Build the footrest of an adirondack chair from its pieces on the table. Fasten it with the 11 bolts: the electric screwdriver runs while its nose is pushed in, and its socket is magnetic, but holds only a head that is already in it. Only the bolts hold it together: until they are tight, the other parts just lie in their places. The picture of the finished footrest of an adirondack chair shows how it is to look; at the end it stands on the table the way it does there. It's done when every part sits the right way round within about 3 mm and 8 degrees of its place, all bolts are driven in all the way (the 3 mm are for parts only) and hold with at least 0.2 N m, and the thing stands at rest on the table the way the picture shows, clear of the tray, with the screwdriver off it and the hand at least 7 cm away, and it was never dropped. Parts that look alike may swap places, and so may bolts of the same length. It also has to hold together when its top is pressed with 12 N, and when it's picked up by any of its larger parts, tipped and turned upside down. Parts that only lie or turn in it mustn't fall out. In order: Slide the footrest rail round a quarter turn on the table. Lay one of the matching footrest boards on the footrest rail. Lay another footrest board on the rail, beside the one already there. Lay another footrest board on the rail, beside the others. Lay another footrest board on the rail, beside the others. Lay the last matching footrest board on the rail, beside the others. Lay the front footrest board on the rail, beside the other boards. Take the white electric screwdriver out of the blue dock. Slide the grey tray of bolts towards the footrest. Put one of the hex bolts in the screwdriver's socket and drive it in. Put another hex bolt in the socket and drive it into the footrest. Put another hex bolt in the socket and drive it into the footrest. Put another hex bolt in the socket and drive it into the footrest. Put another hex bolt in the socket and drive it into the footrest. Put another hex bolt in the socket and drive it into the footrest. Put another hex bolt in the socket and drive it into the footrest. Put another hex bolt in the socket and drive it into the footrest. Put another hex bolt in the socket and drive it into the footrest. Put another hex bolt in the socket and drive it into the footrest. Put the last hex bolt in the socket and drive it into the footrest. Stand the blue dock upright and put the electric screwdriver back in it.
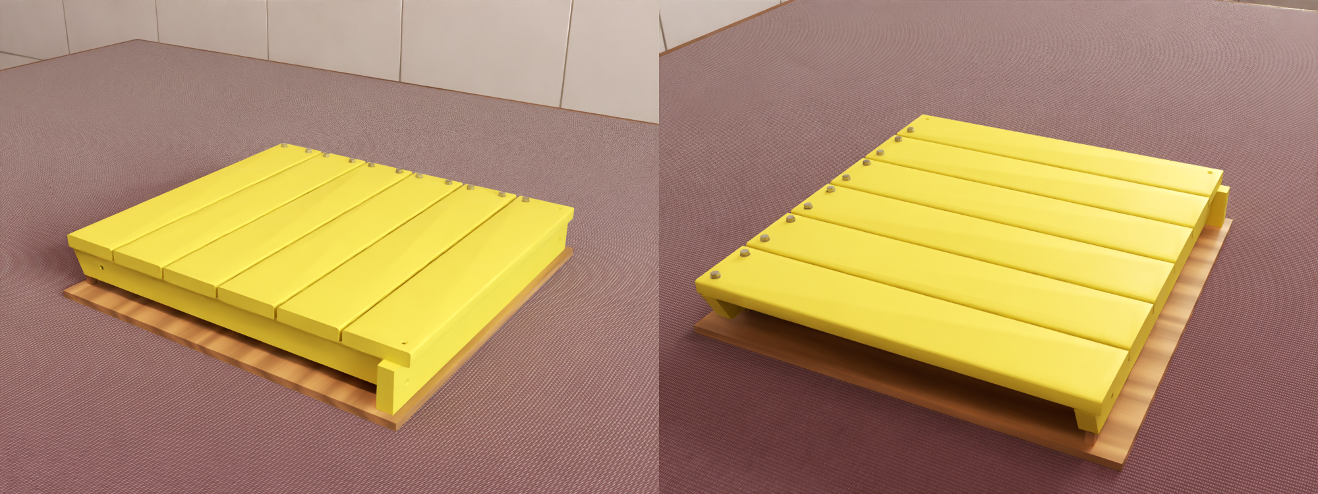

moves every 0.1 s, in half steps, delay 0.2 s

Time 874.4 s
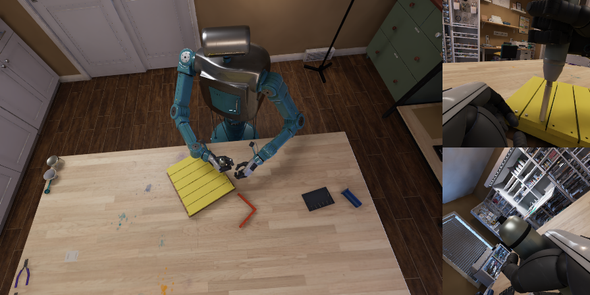C563 R502739349599500512512502401000t535563603i520537569m505536568e424743434 L502774350425565511524512596003t518466606i518440608m506457574e593758421

R498510500
R498512500
Rm501510488
Ri501508487
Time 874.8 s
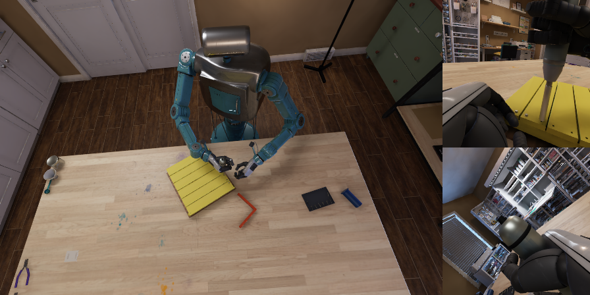C563 R503739349599500512512502401000t535563603i520537569m505536568e424744434 L502774350425565511524512596003t518466606i518440608m506457574e593758421

hold
L506500498502498500500
L514498496504496498500
L528496492506492498500
